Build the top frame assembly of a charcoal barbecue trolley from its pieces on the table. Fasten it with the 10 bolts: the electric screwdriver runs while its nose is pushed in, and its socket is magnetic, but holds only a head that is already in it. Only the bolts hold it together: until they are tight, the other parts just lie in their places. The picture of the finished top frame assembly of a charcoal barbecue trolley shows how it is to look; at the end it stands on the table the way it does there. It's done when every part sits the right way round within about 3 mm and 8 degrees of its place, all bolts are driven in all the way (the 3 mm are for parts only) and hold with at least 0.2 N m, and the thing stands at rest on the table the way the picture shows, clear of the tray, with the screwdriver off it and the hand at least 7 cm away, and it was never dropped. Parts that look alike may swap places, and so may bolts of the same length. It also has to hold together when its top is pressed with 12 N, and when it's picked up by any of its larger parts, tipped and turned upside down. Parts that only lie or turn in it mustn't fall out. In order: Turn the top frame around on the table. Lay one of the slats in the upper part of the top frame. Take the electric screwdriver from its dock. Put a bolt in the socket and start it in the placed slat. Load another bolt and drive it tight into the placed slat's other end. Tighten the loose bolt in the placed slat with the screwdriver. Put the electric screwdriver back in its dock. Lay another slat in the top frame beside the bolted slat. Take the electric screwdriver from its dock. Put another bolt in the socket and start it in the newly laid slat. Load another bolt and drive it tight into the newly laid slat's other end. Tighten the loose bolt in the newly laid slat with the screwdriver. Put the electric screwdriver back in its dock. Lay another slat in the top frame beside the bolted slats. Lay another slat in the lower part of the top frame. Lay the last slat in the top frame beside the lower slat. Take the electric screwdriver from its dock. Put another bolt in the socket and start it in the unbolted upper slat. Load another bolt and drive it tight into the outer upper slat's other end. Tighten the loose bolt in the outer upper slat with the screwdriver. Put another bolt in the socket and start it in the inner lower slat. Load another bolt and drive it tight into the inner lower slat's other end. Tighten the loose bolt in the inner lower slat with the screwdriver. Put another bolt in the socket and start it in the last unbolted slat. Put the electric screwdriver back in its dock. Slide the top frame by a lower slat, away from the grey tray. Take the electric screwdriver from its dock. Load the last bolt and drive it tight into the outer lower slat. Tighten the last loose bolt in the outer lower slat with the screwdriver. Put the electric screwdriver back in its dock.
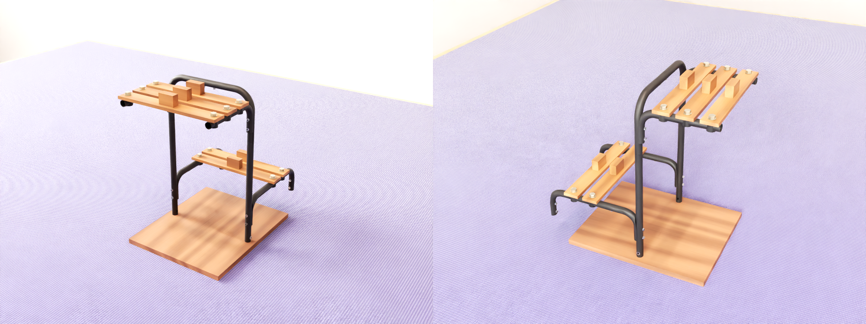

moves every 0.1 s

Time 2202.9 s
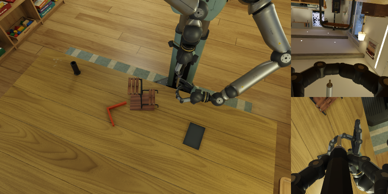C558 R545689408496600503561501579021t500479644i523578645m500517645r477577645e492590447 L544734404402499521479501402000t500507628i523412641m500496630r477420644e668679419

hold
hold
hold
hold
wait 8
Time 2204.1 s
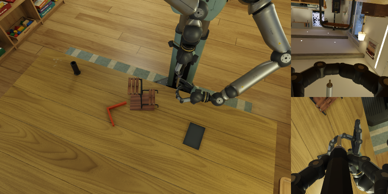C558 R545689408496600503561501579021t500479644i523578645m500517645r477577645e492590447 L544734404402499521479501402000t500507628i523412641m500496630r477420644e668679419

hold
hold
hold
hold
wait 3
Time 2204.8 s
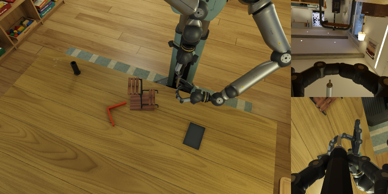C558 R545689408496600503561501579021t500479644i523578645m500517645r477577645e492590447 L544734404402499521479501402000t500507628i523412641m500496630r477420644e668679419

hold
hold
hold
hold
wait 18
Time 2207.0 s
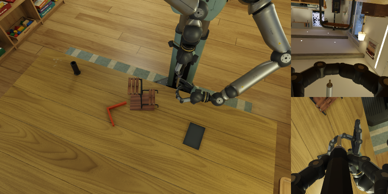C558 R545689408496600503561501579021t500479644i523578645m500517645r477577645e492590447 L544734404402499521479501402000t500507628i523412641m500496630r477420644e668679419

hold
hold
hold
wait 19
Rt500520492
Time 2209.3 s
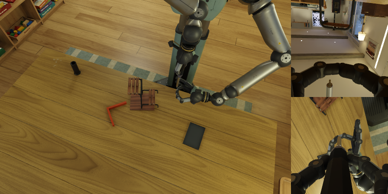C558 R545689408496600503561501579021t500479644i523578645m500517645r477577645e492590447 L544734404402499521479501402000t500507628i523412641m500496630r477420644e668679419

hold
hold
hold
hold
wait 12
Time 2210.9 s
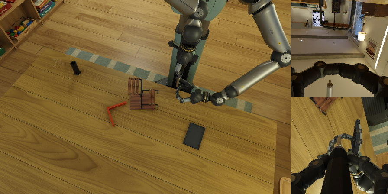C558 R545689408496600503561501579021t500479644i523578645m500517645r477577645e492590447 L544734404402499521479501402000t500507628i523412641m500496630r477420644e668679419

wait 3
R498499502 L501499501500500499500
R494498503 L506497499499500496500
R489498505 L513495496498500491500
R481501508499498500500 L522492492497500485500
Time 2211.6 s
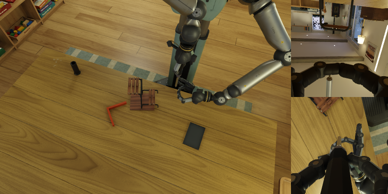C558 R543689408496600503561501579021t500479644i523578645m500517645r477577645e490590448 L547733403402506520480501402000t500507628i523412641m500496630r477420644e671675418

R476506512500495500500 L531490488495500479500
R473513516500491500500 L539488485494500475500
R473520519500488500500e477505507 L543487485494501472500
R476528522500485500500 L544486485494501470500
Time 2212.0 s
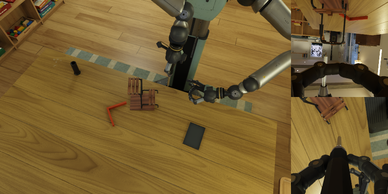C558 R532695414495600502551501586021t500479644i523578645m500517645r477577645e480592451 L563729397410540518480501402000t500507628i523412641m500496630r477420644e683655417

R478532523500483499500 L544486484494501470500
R480533524500482499500 L543487483494500470500
R481532524500482500500e486514503 L542487482494500470500
R482533523500482500500 L542488483494501470500
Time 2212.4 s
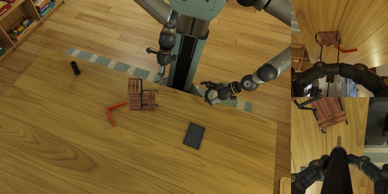C558 R524710423496600501527500596021t500479644i523578645m500517645r477577645e472598453 L583725389436576513481500402000t500507628i523412641m500496630r477420644e688642418

R483530521500484500500 L542490484495501470500
R485526519500486500500 L542490484494500470500e483485481
R488520515500489500500 L539491486494500471500
R492514511500493500500 L536491487495500473500e477486479
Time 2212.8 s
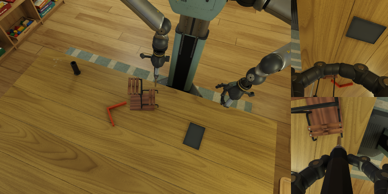C558 R517722431496600500506500600021t500479644i523578645m500517645r477577645e467604453 L603721382474596505480500402000t500507628i523412641m500496630r477420644e684636413

R495508507499497500500 L530492489496500477500e478485480
R499504503499499500500 L521494492497500483500
R500503503 L512496496498500490500
L504496499499500495500e491494493
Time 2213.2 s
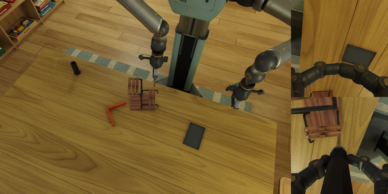C558 R516725432496600499503501600021t500479644i523578645m500517645r477577645e466606453 L613719377498600501480500402000t500507628i523412641m500496630r477420644e678632408

hold
hold
hold
hold
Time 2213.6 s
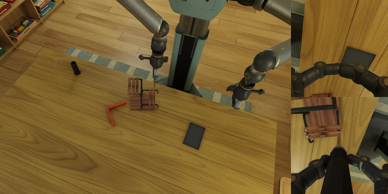C558 R516726432496600500503501600021t500479644i523578645m500517645r477577645e467606453 L613719377500600500481500402000t500507628i523412641m500496630r477420644e677631407

hold
hold
hold
R499499502
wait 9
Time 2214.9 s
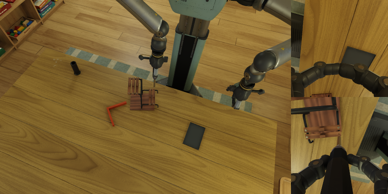C558 R516726432496600500503501600021t500479644i523578645m500517645r477577645e466606453 L613719377500600500481500402000t500507628i523412641m500496630r477420644e677631407

hold
hold
hold
hold
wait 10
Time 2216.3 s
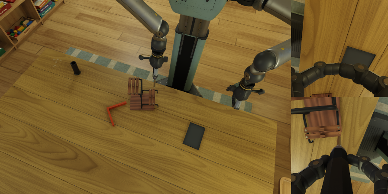C558 R516726432496600500503501600021t500479644i523578645m500517645r477577645e466606453 L613719377500600500481500402000t500507628i523412641m500496630r477420644e677631407

hold
hold
hold
hold
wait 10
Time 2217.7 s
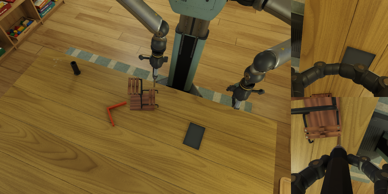C558 R516726432496600500503501600021t500479644i523578645m500517645r477577645e466606453 L613719377500600500481500402000t500507628i523412641m500496630r477420644e677631407

hold
hold
hold
hold
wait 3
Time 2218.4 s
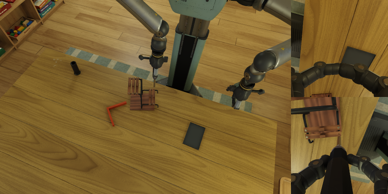C558 R516726432496600500503501600021t500479644i523578645m500517645r477577645e466606453 L613719377500600500481500402000t500507628i523412641m500496630r477420644e677631407

hold
hold
hold
hold
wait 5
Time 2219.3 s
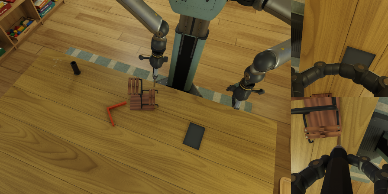C558 R516726432496600500503501600021t500479644i523578645m500517645r477577645e466606453 L613719377500600500481500402000t500507628i523412641m500496630r477420644e677631407

hold
hold
hold
hold
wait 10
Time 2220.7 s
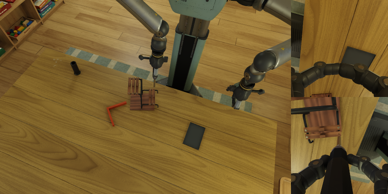C558 R516726432496600500503501600021t500479644i523578645m500517645r477577645e466606453 L613719377500600500481500402000t500507628i523412641m500496630r477420644e677631407

hold
hold
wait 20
R499500501
R499502501e496510500
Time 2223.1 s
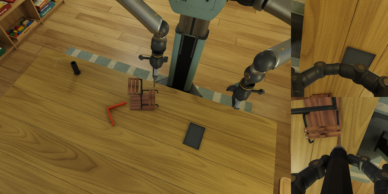C558 R516726432496600500503501600021t500479644i523578645m500517645r477577645e466606453 L613719377500600500481500402000t500507628i523412641m500496630r477420644e677631407

R499504502
R498505502e496512500
R498506501
R498505501
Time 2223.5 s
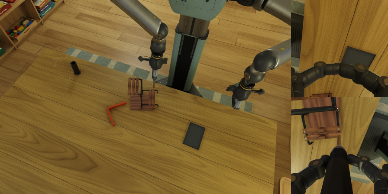C558 R516729432496600500503501600021t500479644i523578645m500517645r477577645e464611453 L613719377500600500481500402000t500507628i523412641m500496630r477420644e677631407

R498503501
R498501501
hold
hold
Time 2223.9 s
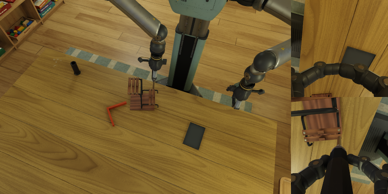C558 R515730432496600500503501600021t500479644i523578645m500517645r477577645e464612453 L613719377500600500481500402000t500507628i523412641m500496630r477420644e677631407

hold
hold
hold
R500499501
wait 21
Rm500471484
hold
R500499502
R500500502
hold
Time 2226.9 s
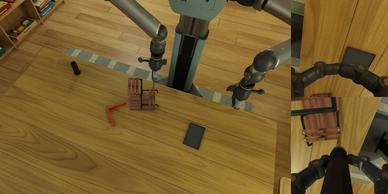C558 R515730432496600500503501600021t500479644i523578645m500517645r477577645e464612453 L613719377500600500481500402000t500507628i523412641m500496630r477420644e677631407

R500500501
hold
R500500502
R500500502
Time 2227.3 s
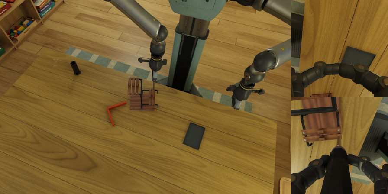C558 R515731432496600499503501600021t500479644i523578645m500517645r477577645e464613453 L613719377500600500481500402000t500507628i523412641m500496630r477420644e677631407

R500498502m500471485
hold
R499499501
R499499501
hold
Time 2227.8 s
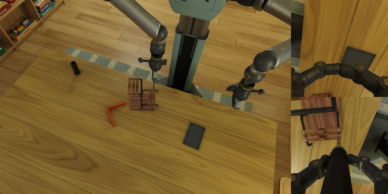C558 R515731432496600500503501600021t500479644i523578645m500517645r477577645e464613453 L613719377500600500481500402000t500507628i523412641m500496630r477420644e677631407

hold
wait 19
R499497502
hold
R500496501
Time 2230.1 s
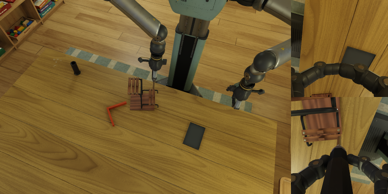C558 R515730432496600500503501600021t500479644i523578645m500517645r477577645e464612453 L613719377500600500481500402000t500507628i523412641m500496630r477420644e677631407

R500496500
hold
hold
hold
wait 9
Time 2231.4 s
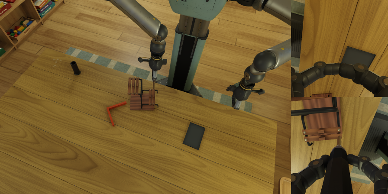C558 R515730432496600500503501600021t500479644i523578645m500517645r477577645e464612453 L613719377500600500481500402000t500507628i523412641m500496630r477420644e677631407

hold
hold
hold
hold
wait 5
